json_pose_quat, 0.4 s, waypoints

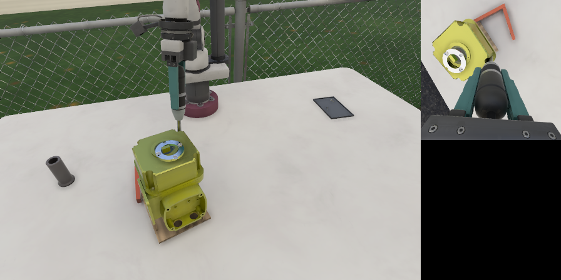R 372 -102 268, 15 -12 -98, -89 41 -19, 35. Camera 866 -125 561, -74 15 -65, 22 97 -4
{"arm": {"position": [0.372, -0.102, 0.268], "rotation": [0.031, -0.534, 0.840, -0.091], "gripper": 0.035}}

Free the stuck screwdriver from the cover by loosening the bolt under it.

{"arm": {"position": [0.373, -0.104, 0.268], "rotation": [0.050, -0.531, 0.837, -0.122], "gripper": 0.026}}
